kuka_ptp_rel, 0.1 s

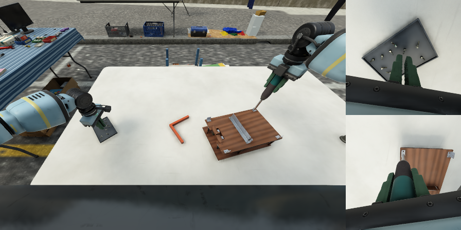R joints 108 46 -81 57 -95 95 -109, 605 -446 245, 0 -1 -100, -87 -50 1, 33. L joints 88 52 -88 79 79 -73 111, 527 384 41, -1 0 -100, -99 12 1, 7. Torso joints 455. Base. Camera 160 0 604, 62 0 -78, 0 -100 0

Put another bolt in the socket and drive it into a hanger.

R: GRIP(1.0)
L: GRIP(8.4)
